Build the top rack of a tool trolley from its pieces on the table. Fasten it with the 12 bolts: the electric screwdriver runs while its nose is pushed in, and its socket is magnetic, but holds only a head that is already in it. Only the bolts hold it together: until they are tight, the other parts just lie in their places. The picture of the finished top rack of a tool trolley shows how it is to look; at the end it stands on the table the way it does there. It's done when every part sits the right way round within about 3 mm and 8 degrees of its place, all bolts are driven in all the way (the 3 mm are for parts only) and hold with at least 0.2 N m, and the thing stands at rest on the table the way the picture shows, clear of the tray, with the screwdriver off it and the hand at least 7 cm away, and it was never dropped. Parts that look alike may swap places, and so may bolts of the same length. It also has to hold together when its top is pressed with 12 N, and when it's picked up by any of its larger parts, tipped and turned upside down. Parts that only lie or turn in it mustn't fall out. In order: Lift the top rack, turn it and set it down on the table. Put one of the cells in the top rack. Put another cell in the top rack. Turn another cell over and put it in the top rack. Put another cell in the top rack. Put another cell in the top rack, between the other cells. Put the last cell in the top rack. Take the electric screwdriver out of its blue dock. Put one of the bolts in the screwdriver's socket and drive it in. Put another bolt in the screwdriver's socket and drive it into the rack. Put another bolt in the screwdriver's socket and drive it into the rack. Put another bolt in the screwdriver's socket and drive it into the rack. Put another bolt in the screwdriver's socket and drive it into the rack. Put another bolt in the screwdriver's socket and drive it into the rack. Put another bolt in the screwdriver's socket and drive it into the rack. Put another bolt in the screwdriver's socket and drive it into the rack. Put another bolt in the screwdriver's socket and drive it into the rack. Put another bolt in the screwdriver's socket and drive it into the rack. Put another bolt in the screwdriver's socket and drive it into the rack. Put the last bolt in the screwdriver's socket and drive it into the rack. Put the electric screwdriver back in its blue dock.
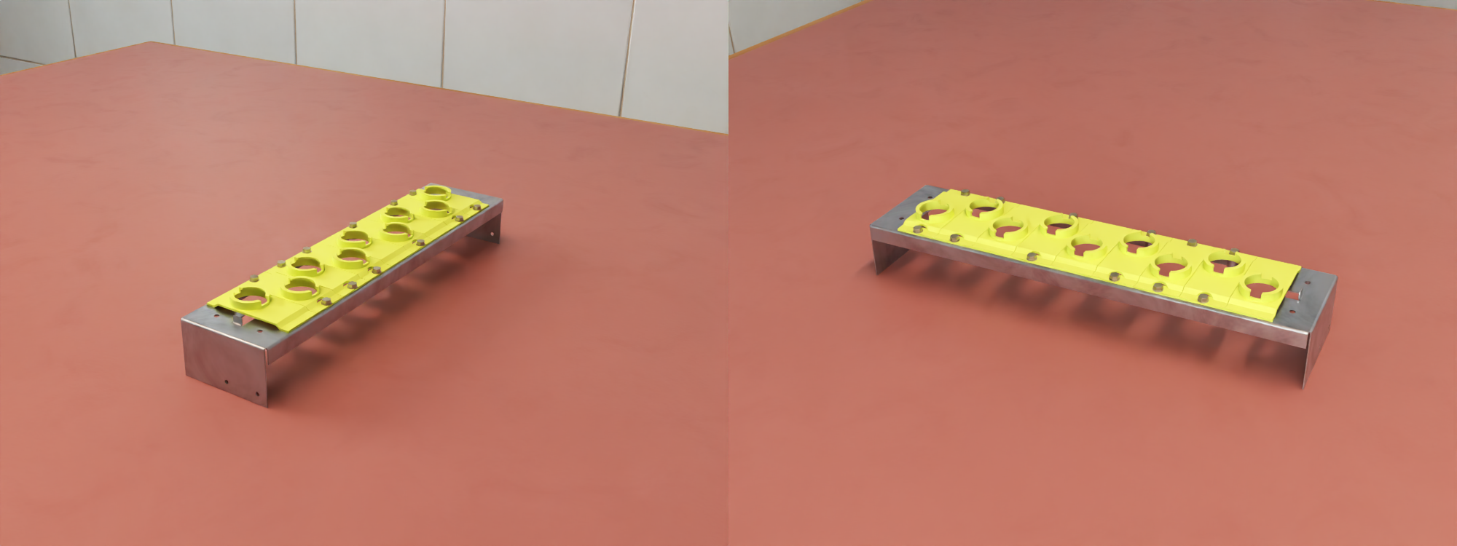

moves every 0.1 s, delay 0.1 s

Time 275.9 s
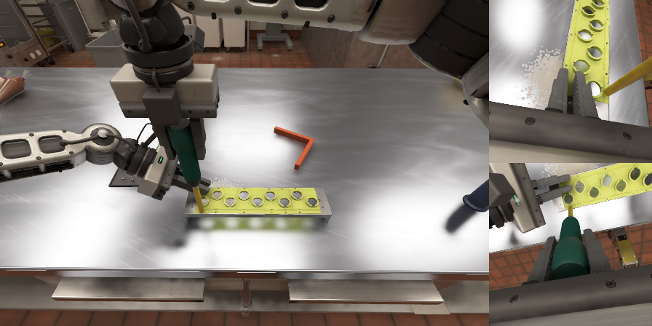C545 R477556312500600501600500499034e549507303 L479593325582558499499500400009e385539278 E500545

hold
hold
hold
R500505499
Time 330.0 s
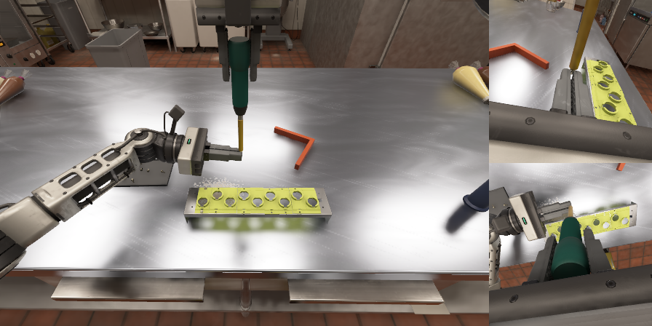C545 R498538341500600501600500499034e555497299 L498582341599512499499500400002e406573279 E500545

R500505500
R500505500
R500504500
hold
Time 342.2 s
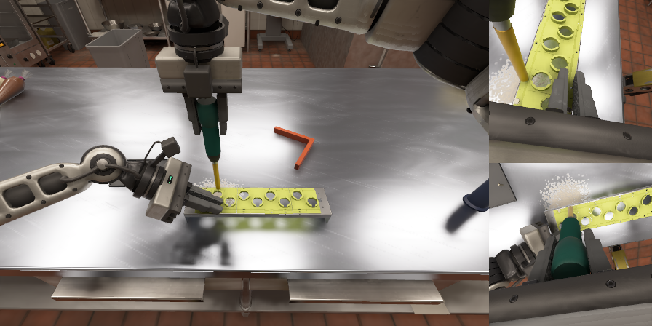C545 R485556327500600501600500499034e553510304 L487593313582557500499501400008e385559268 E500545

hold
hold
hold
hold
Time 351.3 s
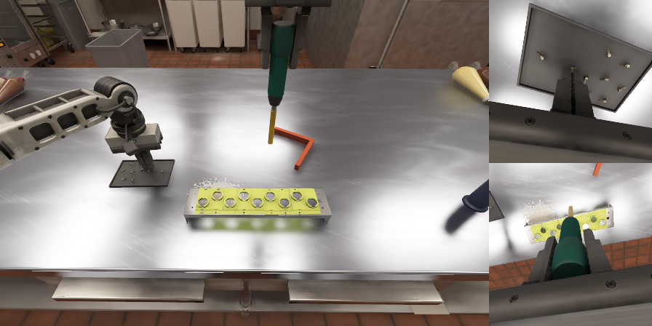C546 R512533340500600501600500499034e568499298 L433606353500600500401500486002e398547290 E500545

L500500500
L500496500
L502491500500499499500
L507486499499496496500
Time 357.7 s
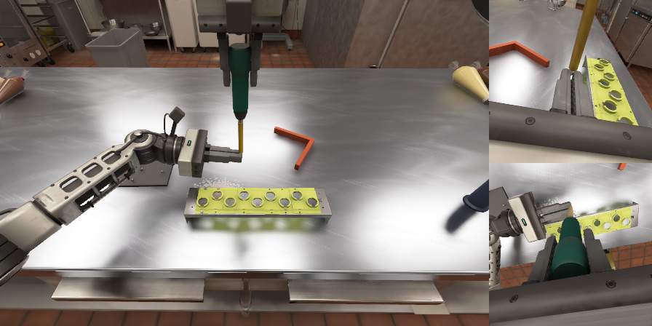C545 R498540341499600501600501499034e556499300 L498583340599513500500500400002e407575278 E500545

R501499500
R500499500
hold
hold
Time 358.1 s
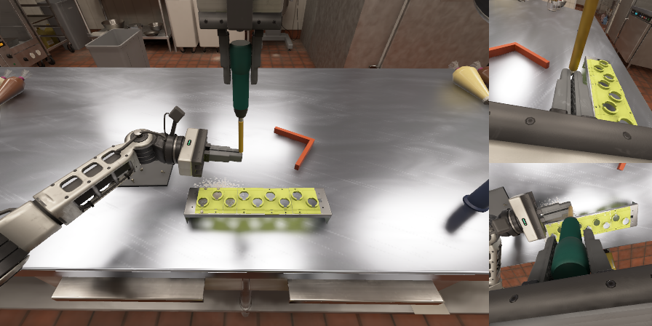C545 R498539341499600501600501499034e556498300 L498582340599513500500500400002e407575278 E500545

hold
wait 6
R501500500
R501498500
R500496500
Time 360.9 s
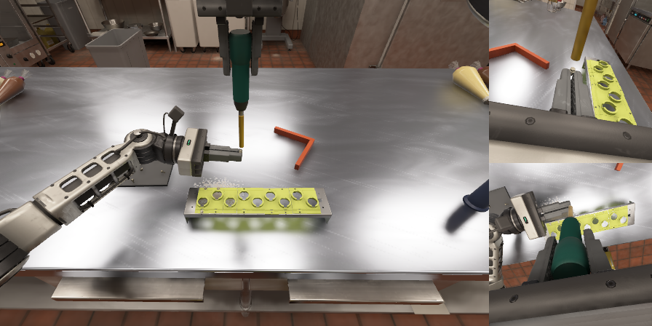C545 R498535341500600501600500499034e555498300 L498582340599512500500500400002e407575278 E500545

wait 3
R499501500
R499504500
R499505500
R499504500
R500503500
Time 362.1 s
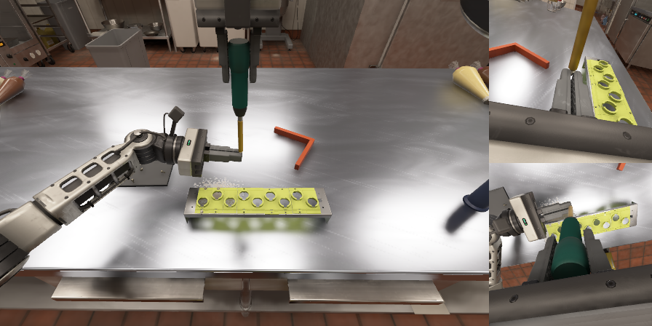C545 R497539341500600500600500499034e555500300 L498583340599513500500500400002e407575278 E500545

R500504500
R500505500
hold
hold
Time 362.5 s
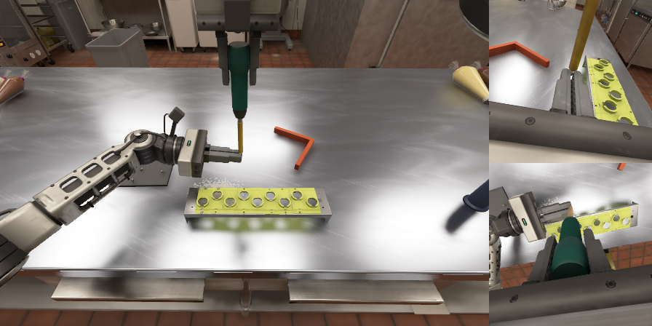C545 R497540341500600501600500499034e556500301 L498583340599513500500500400002e407575278 E500545

hold
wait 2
R500501500
R500498500
hold
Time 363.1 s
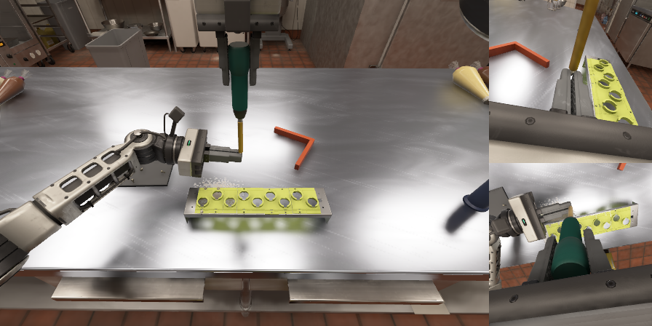C545 R497540341500600501600500499034e556500301 L498583340599513500500500400002e407575278 E500545

hold
hold
hold
Re500515506
hold
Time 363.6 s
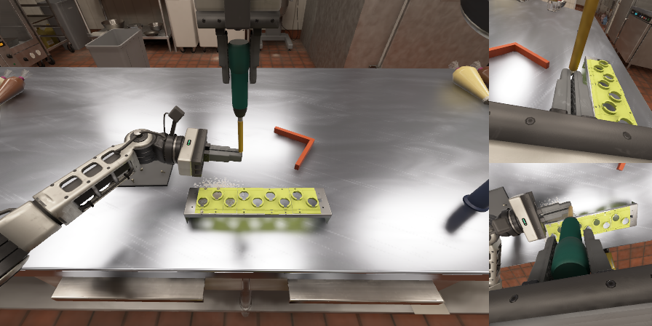C545 R497539341500600501600500499034e555500300 L498582340599513500500500400002e407575278 E500545

hold
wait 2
R500501500
R500499500
R500496500
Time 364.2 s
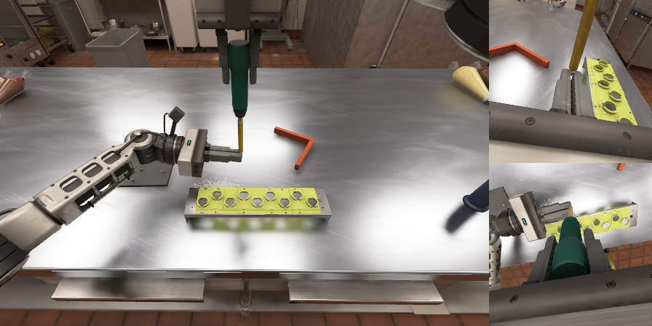C545 R497539341500600501600500499034e555504302 L498583340599513500500500400002e407575278 E500545

R500494500
R500492500
R500492500
R499493500
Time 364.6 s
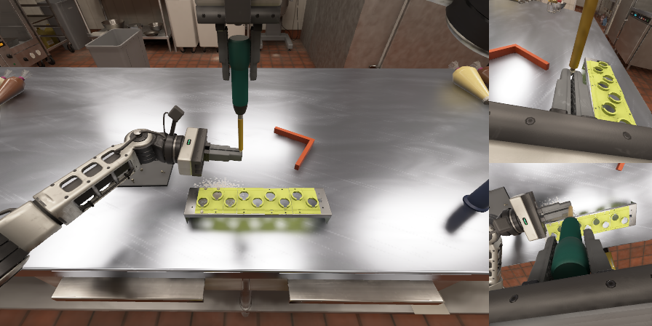C545 R497537341500600501600500499034e555502301 L498582340599512500500501400002e407575278 E500545

hold
R500498499
hold
hold
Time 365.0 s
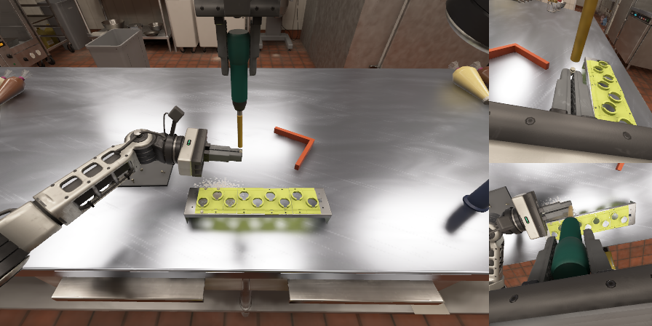C545 R497535341500600501600500499034e554502301 L498582340599512500500500400002e407575278 E500545

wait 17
R500500500
R500502500
R500504500
R500505500
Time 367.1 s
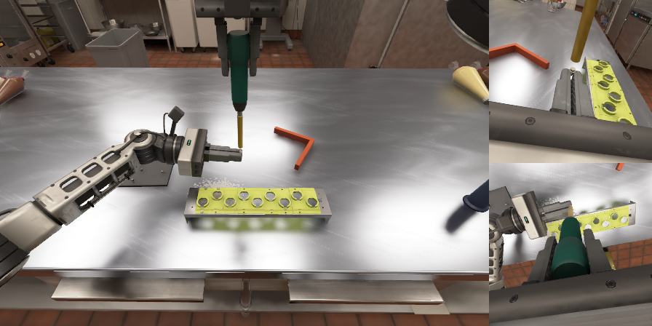C545 R497536341500600501600500499034e555502301 L498582340599512500500500400002e407575278 E500545

R500505500
R500504500
R500503500
R500503500
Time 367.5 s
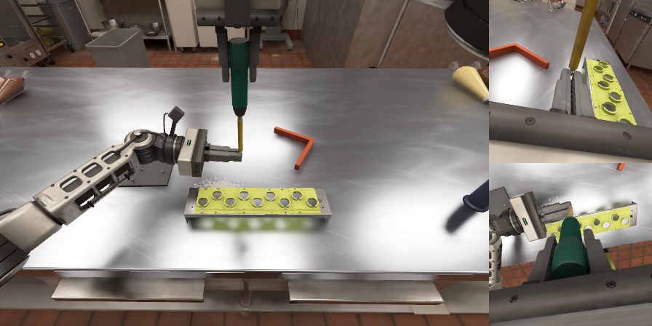C545 R497539341500600501600500499034e555504302 L498582340599512500500500400002e407575278 E500545

R500504500
R500505500
R500505500
R500505500
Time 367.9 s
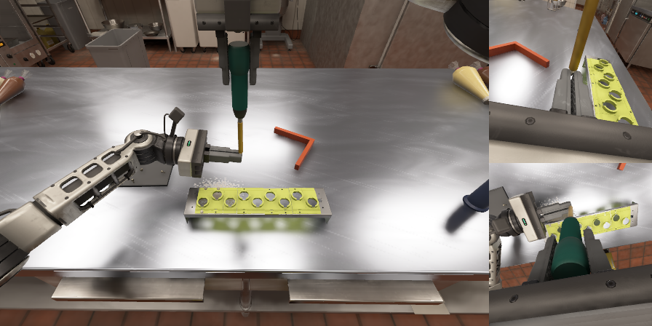C545 R497540341500600501600500499034e555504302 L498583340599513500500500400002e407575278 E500545

hold
R500504500
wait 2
R500502500
R500498500
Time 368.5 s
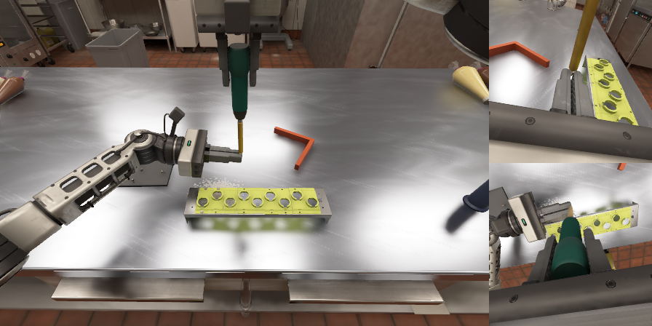C545 R497540341500600501600500499034e556504302 L498583340599513500500500400002e407575278 E500545

R500498500
R500500500
hold
hold
Re500511504
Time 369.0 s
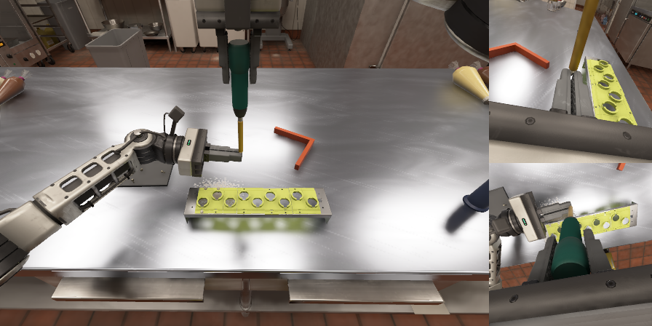C545 R497539341500600501600500499034e555504302 L498582340599513500500500400002e407575278 E500545

hold
hold
hold
hold
hold
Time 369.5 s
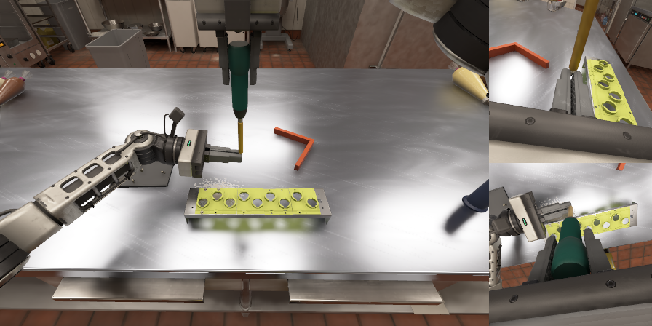C546 R496540341500600501600500499034e554507303 L497583340599513500500500400002e406575278 E500545

hold
R500500500
R500498500
R500495500
R500493500
R500492500
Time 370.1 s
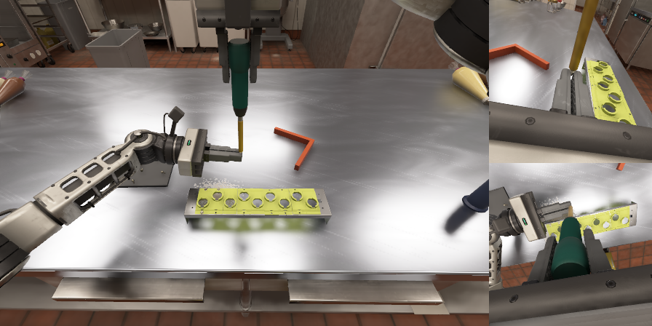C546 R496538341500600501600500499034e554506303 L497583340599512500499501400002e406575278 E500545

R500492500
R500494500
hold
hold
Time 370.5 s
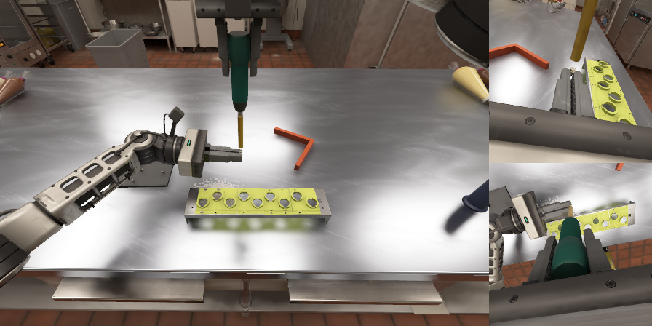C546 R496536341500600501600500499034e553505302 L497583340599512500499500400002e406575278 E500545

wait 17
R500500499
R500502499
R500504500
R500505500
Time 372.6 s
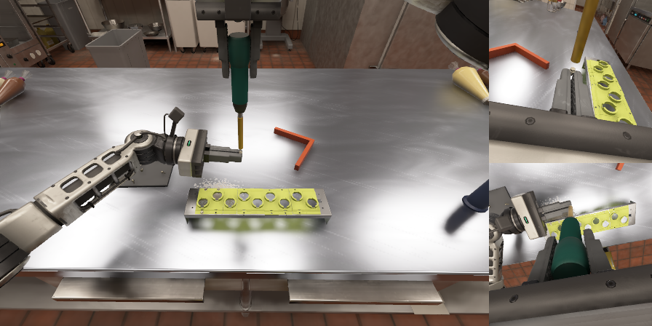C546 R496537341500600501600500499034e553506302 L497583340599512500500500400002e406575278 E500545

R500505500
R500504500
R500503500
R500503500
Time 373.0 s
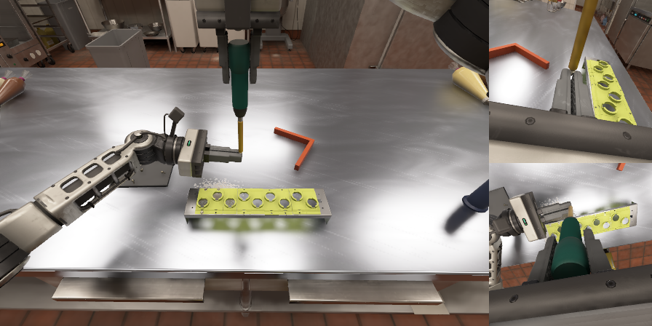C546 R496540341500600501600500499034e554507303 L497583340599512500500500400002e406575278 E500545

R500504500
R500504500
R500505500
R500505500
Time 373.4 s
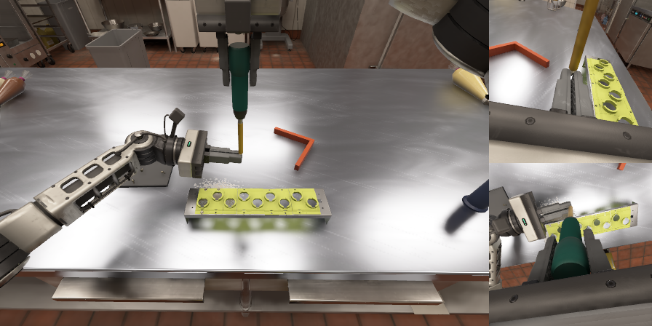C546 R496541341500600501600500499034e554508303 L497584340599513500500500400002e406575278 E500545

R500505500
hold
L500496500500500499500
hold
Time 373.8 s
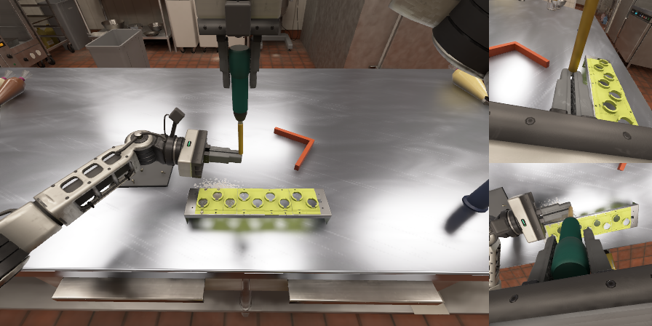C546 R496541341500600501600500499034e554508303 L497584340599513499499500400003e406575278 E500545

R499501500
R499498500 L501498500
R500499500 L500500500500500500500
hold
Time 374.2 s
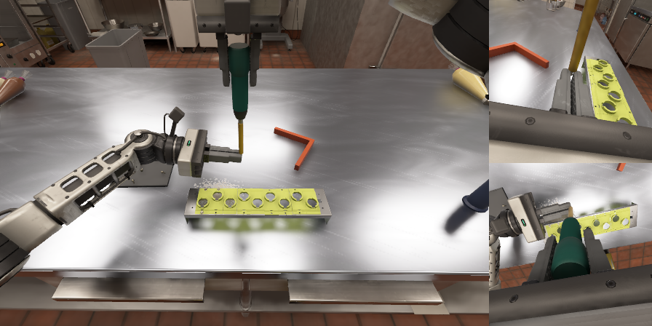C546 R496540341500600501600500499034e554507303 L497583340599513499499500400002e406575278 E500545

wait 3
L500499500
hold
R500499499
hold
R500499499
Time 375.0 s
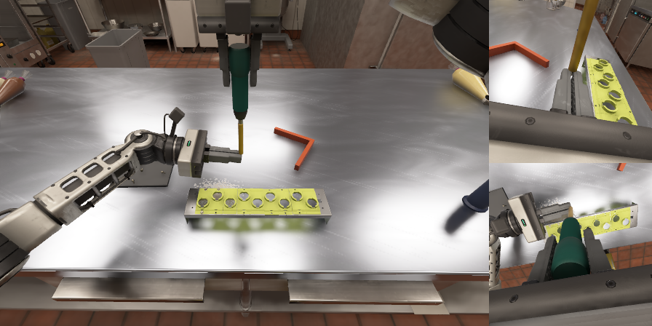C546 R496541341500600501600500499034e554507303 L497584340599513499499500400002e406575278 E500545

hold
hold
hold
hold
hold
hold
hold
L500500500500500500507
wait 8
L500500500500500500514
L500500500500500500508
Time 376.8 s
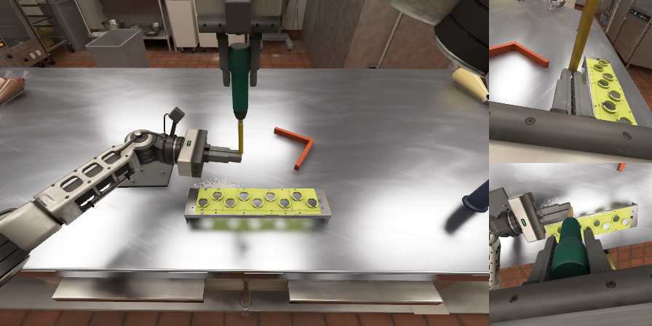C546 R496540341500600501600500499034e554507303 L497583340599513499499500400002e406575278 E500545

R500499500 L500500500500500500497
R500497500 L499500499500500500497
R500495500e499494498 L497500499500500500497
R500493500 L491501499500500501500
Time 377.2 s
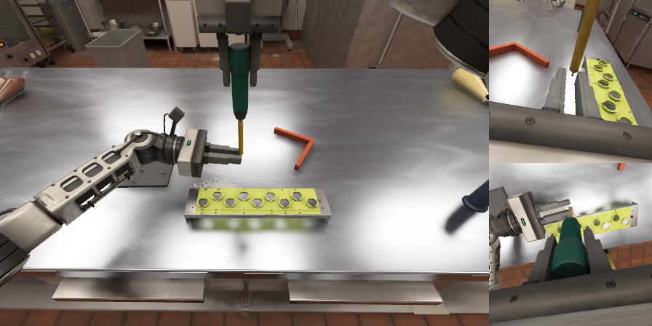C546 R496540341500600501600500499034e554507303 L497583340599513499499500400012e406575278 E500545

R499493499e499491497 L486501498500500502500
R497495495 L482502494500500505500
R495499489e503492497 L479504489500500509500
R491504479 L479505485500500513500
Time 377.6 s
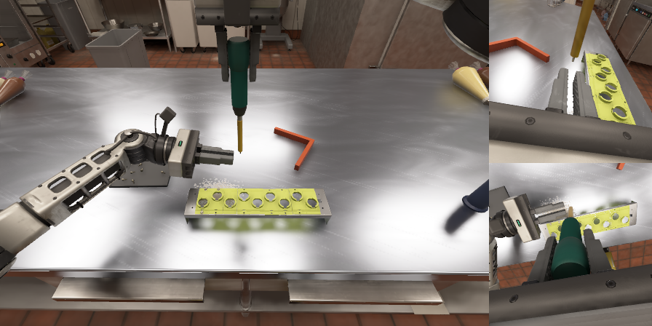C546 R496538340500600501600500499034e554504302 L491584339599517499499500400008e402573276 E500545

R487509470e506496498 L481506483500500516500
R484514462 L481507481500500517500
R482516458 L482508480500500517500
R483516460 L486509482500501515500
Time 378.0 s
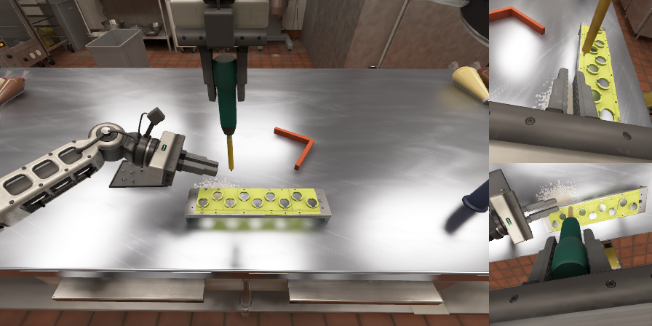C546 R490542327500600501600500499034e556502301 L482587332592539500500500400008e391565272 E500545

R486515467 L491509486500501512500
R490514478 L496510491500500509500
R494511487 L499510495500500505500
R498507495 L502510497
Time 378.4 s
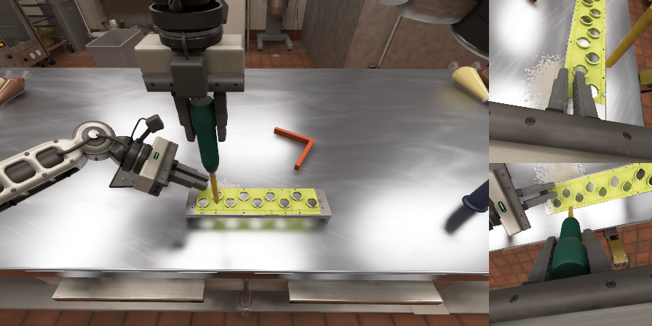C546 R484550312500600501600500499034e555505302 L477591325583556500499501400008e386560270 E500545

R500504499 L503508499
R500502500 L502505500500500501500
L501504500
hold
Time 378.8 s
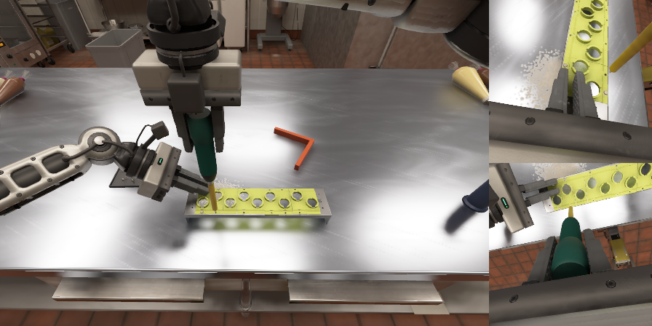C546 R483552312500600501600500499034e555505302 L478594325582557499499500400008e386561270 E500545

hold
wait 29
R500500501
R500501501
R500503501
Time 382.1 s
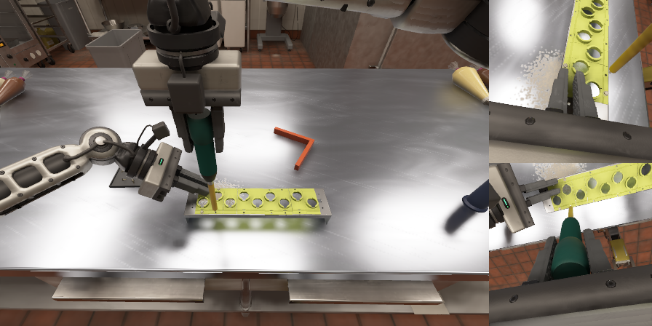C546 R483553312500600501600500499034e555506302 L479594325582557500499500400008e387561270 E500545

R500503501
R500502501
R500502501
hold
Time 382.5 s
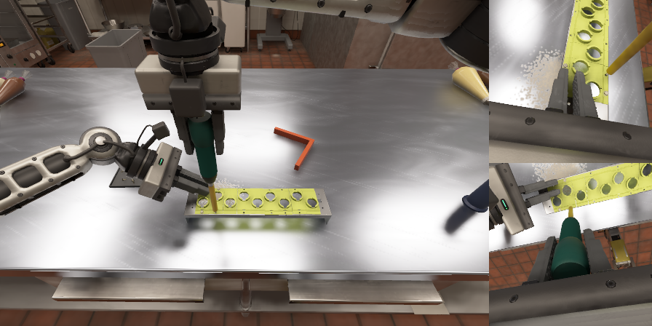C546 R483554312500600501600500499034e555506303 L479594325582557500499500400008e387561270 E500545

R500501500
R500501500
hold
hold
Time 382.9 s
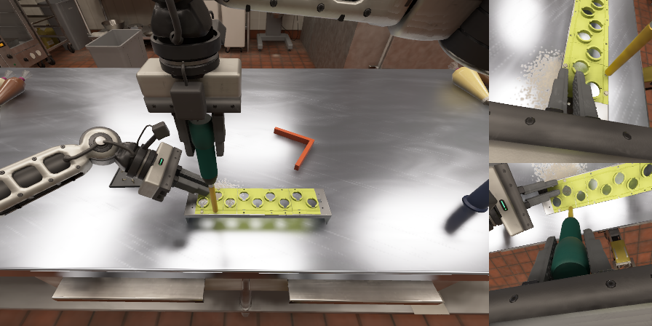C546 R483555312500600501600500499034e555507303 L479594325582557500499500400008e387561270 E500545

hold
Re499507502
hold
hold
hold
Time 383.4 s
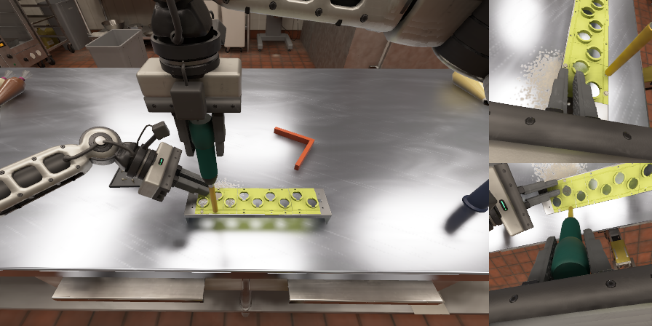C546 R483555312500600501600500499034e555508303 L479594325582557500499500400008e387561270 E500545

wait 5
R500500500
R500502500
R500504500
R500505500
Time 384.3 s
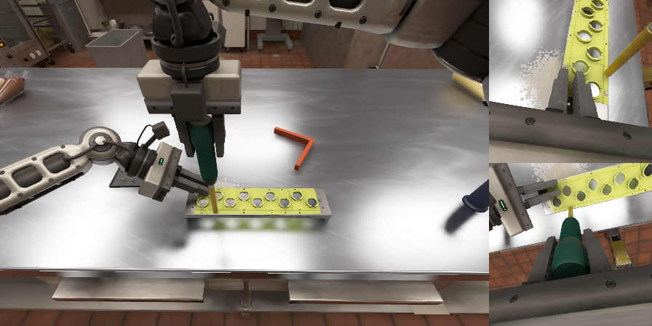C546 R483555312500600501600500499034e555509303 L479594325582557500499500400008e387561270 E500545

R500506500
hold
hold
hold
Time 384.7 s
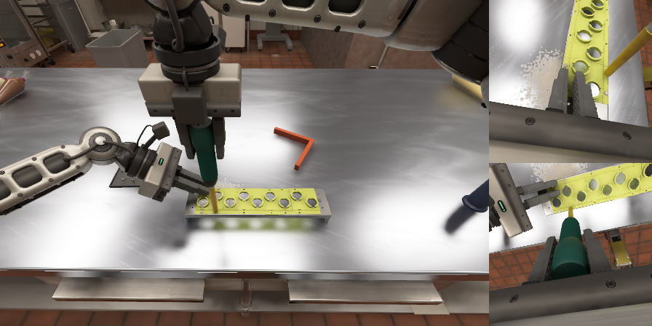C546 R483556312500600501600500499034e555509304 L479594325582557500499501400008e386561270 E500545

hold
R500504501
hold
R500504500
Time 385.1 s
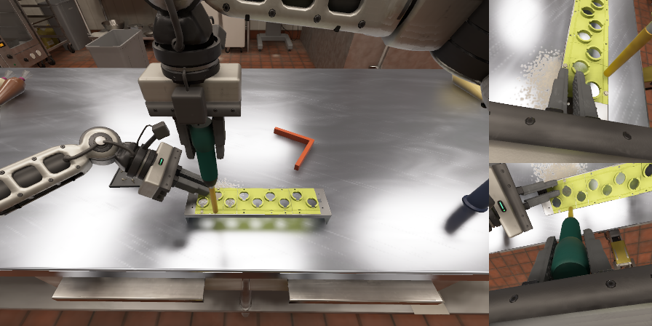C546 R483556312500600501600500499034e555509304 L479594325582557500499501400008e386561270 E500545

R500505500
hold
R500504500
hold
